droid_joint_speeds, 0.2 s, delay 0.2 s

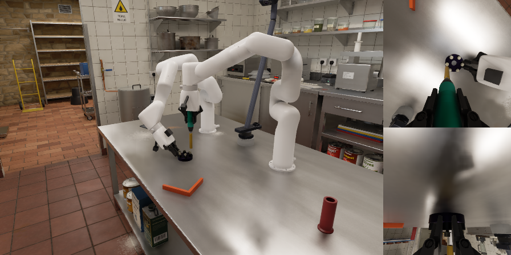R joints 2 32 17 115 38 57 43, 455 -66 35, -42 54 -73, -79 -61 0, 16. L joints 24 0 21 118 0 62 84, 392 0 226, 1 0 -100, 64 -77 0, 33. Camera 1022 1076 584, -48 -82 -31, -86 51 -2

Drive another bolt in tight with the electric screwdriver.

[0.00, 0.00, 0.00, 0.00, 0.00, 0.00, 0.00, 1.00, 0.00, 0.00, 0.00, 0.00, 0.00, 0.00, 0.00, 1.00]
